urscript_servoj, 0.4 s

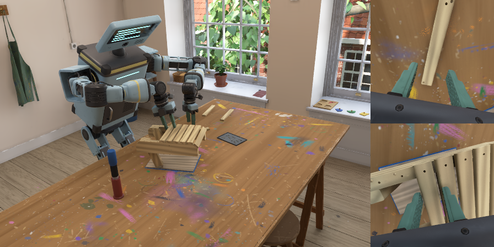R joints 121 26 -99 107 -99 74 -32, 500 -54 182, 23 10 -97, 88 40 25, 35. L joints 105 53 -97 121 76 -80 -44, 411 227 83, 0 0 -100, 92 -40 0, 49. Torso joints 421. Base. Camera 1550 -1178 868, -59 70 -40, 78 63 -6
servoj([2.1153, 0.4521, -1.7291, 1.8622, -1.7322, 1.2951, -0.5519]) # right
rq_move(174) # right
servoj([1.8285, 0.9237, -1.6962, 2.1159, 1.3328, -1.3988, -0.7616]) # left
rq_move(140) # left
set_torso([0.421])
set_base([0.000, 0.000, 0.0000])

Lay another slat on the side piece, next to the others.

servoj([2.1161, 0.4564, -1.7284, 1.8722, -1.7330, 1.2966, -0.5469]) # right
